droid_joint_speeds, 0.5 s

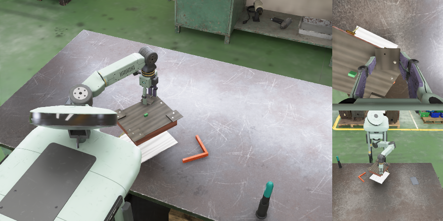R joints -49 112 89 79 68 97 -114, 787 78 205, -3 2 -100, 99 -12 -3, 58. Torso joints 614. Base. Camera -470 -560 1448, 67 29 -69, 39 -92 -1

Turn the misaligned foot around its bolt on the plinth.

[-0.01, 0.00, 0.00, 0.01, 0.00, -0.01, -0.01, 0.37, 0.000, 0.000, 0.000, 0.000]
